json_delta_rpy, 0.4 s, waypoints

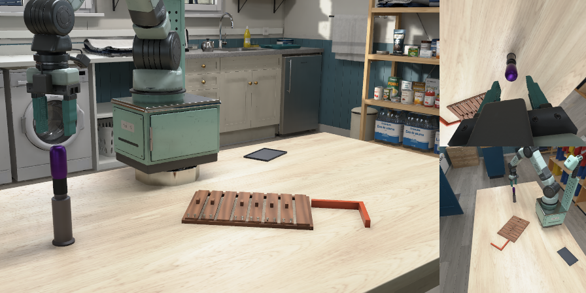R 275 -442 1013, -1 0 -100, -83 -56 1, 56. Camera 1345 -840 1243, -77 59 -24, 61 79 1

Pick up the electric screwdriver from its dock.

{"arm": {"position": {"x": 5.8, "y": 1.4, "z": -101.8}, "grip": 0.51}}
